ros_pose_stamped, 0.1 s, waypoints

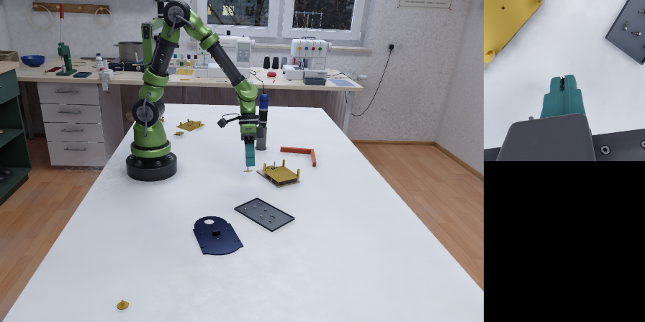R 329 -89 77, 7 -33 -94, -11 -94 32, 3. Camera 222 -1189 571, 7 91 -41, 100 -5 4
pose: {position: {x: 0.3290, y: -0.0892, z: 0.0774}, orientation: {x: 0.984, y: -0.051, z: 0.044, w: 0.163}}
gripper: {position: 0.0033}

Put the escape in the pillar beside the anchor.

pose: {position: {x: 0.3390, y: -0.0856, z: 0.0895}, orientation: {x: 0.986, y: -0.073, z: 0.034, w: 0.143}}
gripper: {position: 0.0036}
